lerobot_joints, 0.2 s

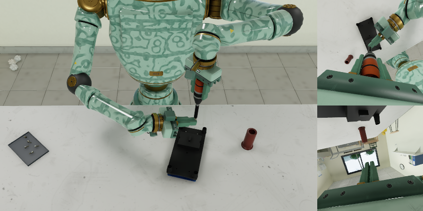R joints 53 15 -66 79 138 -53 112, 441 131 935, -17 97 -16, -98 -17 0, 3. L joints 115 37 -95 109 140 -110 59, 440 139 1082, 0 0 -100, -75 -66 0, 37. Torso joints 322. Base. Camera 1160 -12 1772, -69 2 -72, 1 100 1
{"right_j1.pos": 52.9, "right_j2.pos": 14.7, "right_j3.pos": -66.3, "right_j4.pos": 78.9, "right_j5.pos": 138.2, "right_j6.pos": -53.0, "right_j7.pos": 112.2, "right_grip.pos": 2, "left_j1.pos": 115.2, "left_j2.pos": 36.8, "left_j3.pos": -95.0, "left_j4.pos": 109.3, "left_j5.pos": 140.4, "left_j6.pos": -110.2, "left_j7.pos": 58.8, "left_grip.pos": 34, "t1.pos": 322.3, "forward.pos": 0.0, "left.pos": 0.0, "turn_left.pos": 0.0}

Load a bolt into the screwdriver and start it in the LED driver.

{"right_j1.pos": 52.9, "right_j2.pos": 14.7, "right_j3.pos": -66.4, "right_j4.pos": 79.0, "right_j5.pos": 138.2, "right_j6.pos": -52.9, "right_j7.pos": 112.2, "right_grip.pos": 0, "left_j1.pos": 114.7, "left_j2.pos": 37.0, "left_j3.pos": -95.1, "left_j4.pos": 109.6, "left_j5.pos": 139.8, "left_j6.pos": -109.8, "left_j7.pos": 58.7, "left_grip.pos": 0, "t1.pos": 322.4, "forward.pos": 0.0, "left.pos": 0.0, "turn_left.pos": 0.0}
